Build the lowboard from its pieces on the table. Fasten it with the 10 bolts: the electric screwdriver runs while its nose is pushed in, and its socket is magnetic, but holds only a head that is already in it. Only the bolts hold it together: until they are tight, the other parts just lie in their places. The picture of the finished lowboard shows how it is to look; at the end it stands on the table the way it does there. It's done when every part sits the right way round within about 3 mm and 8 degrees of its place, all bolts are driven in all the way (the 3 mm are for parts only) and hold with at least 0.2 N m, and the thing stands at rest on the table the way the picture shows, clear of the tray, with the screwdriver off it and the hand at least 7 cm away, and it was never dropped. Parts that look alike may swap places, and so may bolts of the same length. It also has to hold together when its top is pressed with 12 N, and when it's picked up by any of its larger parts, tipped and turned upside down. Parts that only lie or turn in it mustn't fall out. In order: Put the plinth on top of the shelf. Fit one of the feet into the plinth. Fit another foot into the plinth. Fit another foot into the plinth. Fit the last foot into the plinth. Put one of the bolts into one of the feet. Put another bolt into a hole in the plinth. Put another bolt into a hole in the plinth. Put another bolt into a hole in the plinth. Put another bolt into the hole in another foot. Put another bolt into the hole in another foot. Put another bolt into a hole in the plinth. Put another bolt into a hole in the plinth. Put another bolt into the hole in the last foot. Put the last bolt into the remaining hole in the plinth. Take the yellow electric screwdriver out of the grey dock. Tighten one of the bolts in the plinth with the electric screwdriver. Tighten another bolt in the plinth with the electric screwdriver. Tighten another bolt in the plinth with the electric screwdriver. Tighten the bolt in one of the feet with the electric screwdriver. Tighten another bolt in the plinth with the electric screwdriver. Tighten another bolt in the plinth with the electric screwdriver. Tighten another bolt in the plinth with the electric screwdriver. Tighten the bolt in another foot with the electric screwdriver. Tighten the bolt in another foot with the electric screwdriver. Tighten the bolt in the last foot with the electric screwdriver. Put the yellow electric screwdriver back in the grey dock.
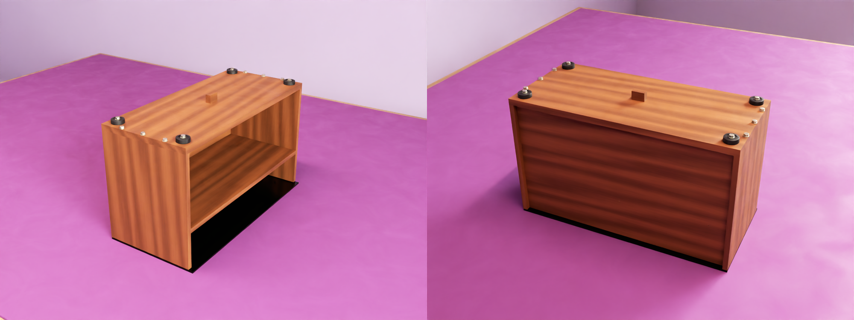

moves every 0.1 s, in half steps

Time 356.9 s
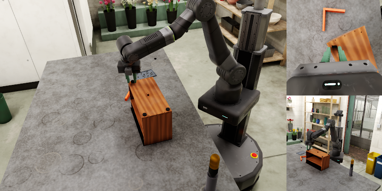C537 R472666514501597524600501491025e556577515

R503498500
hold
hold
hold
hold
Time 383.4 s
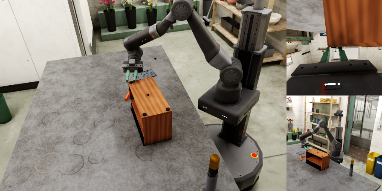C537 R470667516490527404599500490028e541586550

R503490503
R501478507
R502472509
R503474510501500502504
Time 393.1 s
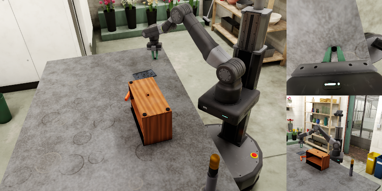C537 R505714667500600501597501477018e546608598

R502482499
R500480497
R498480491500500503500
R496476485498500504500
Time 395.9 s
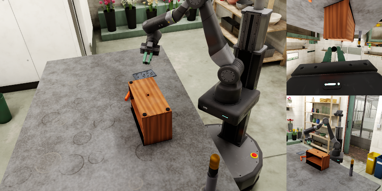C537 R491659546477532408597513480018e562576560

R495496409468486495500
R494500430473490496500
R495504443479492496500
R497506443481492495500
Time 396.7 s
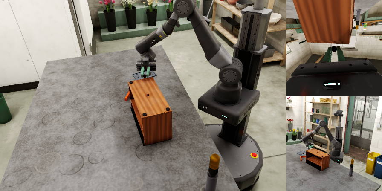C537 R489663520491502400600500491018e546585556

R503518495
R502508499
hold
R502500499
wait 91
R502500499
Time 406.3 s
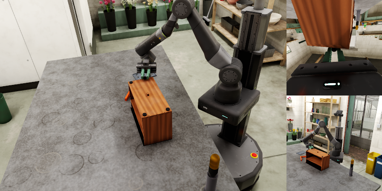C537 R489665520491501400600501491018e543587557

R500504500
R500506500
R502506499
R502504499
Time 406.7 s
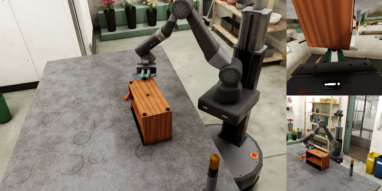C537 R489666520491501400600501491018e543587557

R502502499
R502502499500500500515
R503500497500500500507
hold
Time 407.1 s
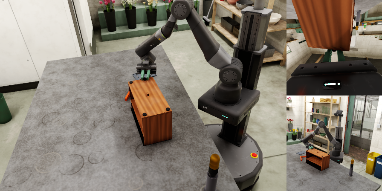C537 R489667520491501400600501491018e542588557

hold
hold
hold
R501498502504500499500
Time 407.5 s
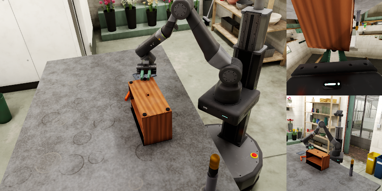C537 R489667520491501400600500491025e542587557

R501498502512500498500
R502496499522500498500
R502494496532500498500
R500496497537500498500
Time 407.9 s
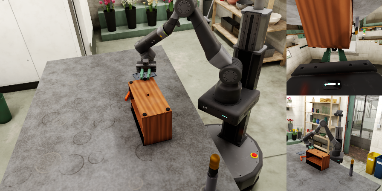C537 R489666520491515402600500491025e548583554

R502496499539500497500
R502498499539500497500
R502498499539500497500
R502500496539500497500
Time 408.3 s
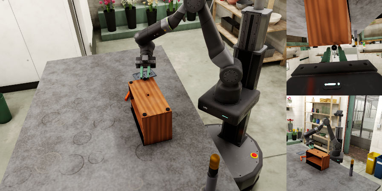C537 R489666520492542410600501491025e557576547

R502500496539500497500
R502500496539500497500
R500500497539500497500
R502500496539500497500
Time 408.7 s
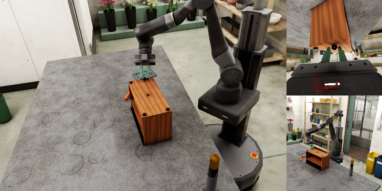C537 R489666519493566425600501491025e565572540

R502502496539500497500
R502502499539500497500
R502502499537500498500
R503502497537500498500
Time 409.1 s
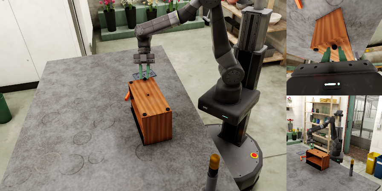C537 R488667519494584446600501491025e570569535

R503504497539500497500
R502504499539500497500
R502502499539500497500
R503500500539500497500
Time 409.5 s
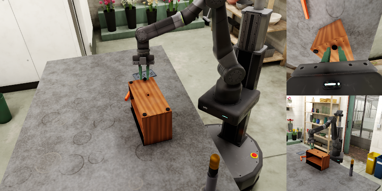C537 R488667519496595468600501492025e573568529

R503500497539500497500
R503500497537500498500
R502500499537500498500
R503498500539502497500
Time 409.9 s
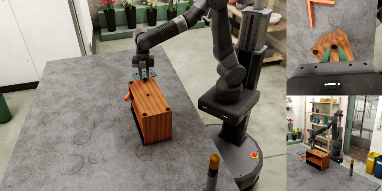C537 R489667519498600499600501492025e572569524

R503498500539500497500
R500498500534500498500
R500496500526500497500
R501496502517500499500
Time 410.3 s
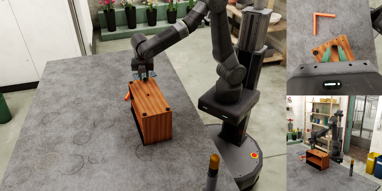C537 R488667518501597523600501492025e569570519

hold
R503500500
hold
hold
R503498500
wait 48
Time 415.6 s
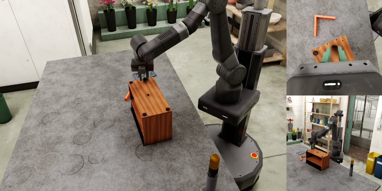C537 R488667518501597526600501492025e569571518

R503502500
R504504502
R504506502
R504506502
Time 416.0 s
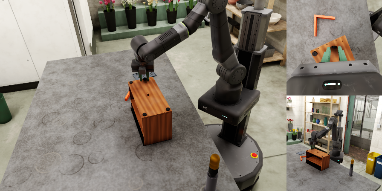C537 R489668519501597526600501492025e569571518

hold
hold
R503500500500500500475
hold
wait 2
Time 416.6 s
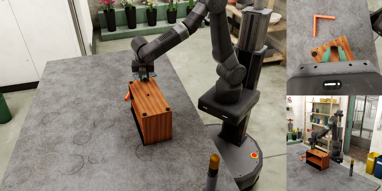C537 R489669519501597526600501492025e569571518

hold
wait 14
R501496502
R500492500
R502490499
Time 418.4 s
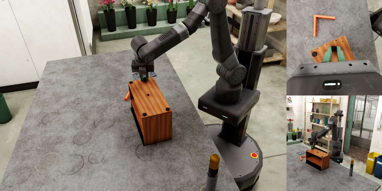C537 R489668519501597526600501492018e569571518

R502492499
R503492500496500498500
R506490501489500496500
R510488500478500492500
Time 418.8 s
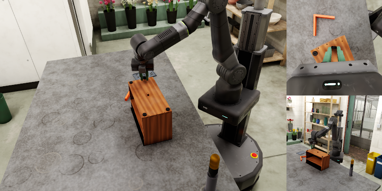C537 R489666519502597523600500492018e570570519

R516484500463498486500
R515482503452496485500
R517480505445496486500
R518482506442496488500
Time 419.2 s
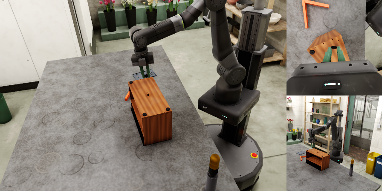C537 R492663519512599491599488496018e570570526

R518486509440494489500
R518490509441494494500
R515496509441496497500
R513502507440498499500
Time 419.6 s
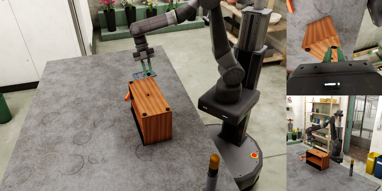C537 R495661521518585451598483507018e567570534

R511506507439500501500
R509508505438502504500
R508508504441504507500
R505508503444506510500
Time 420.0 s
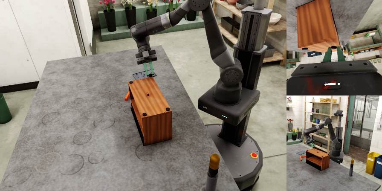C537 R497663522515556419599490512018e559575544

R504506502446510510500
R501508502455510508500
R501512502471506506500
R501510502487502503500
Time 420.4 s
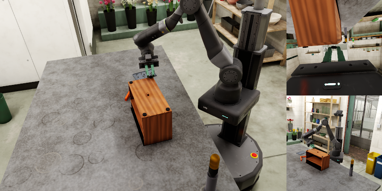C537 R497665523508530405600499508018e551580552

hold
R502500499
hold
R502500499
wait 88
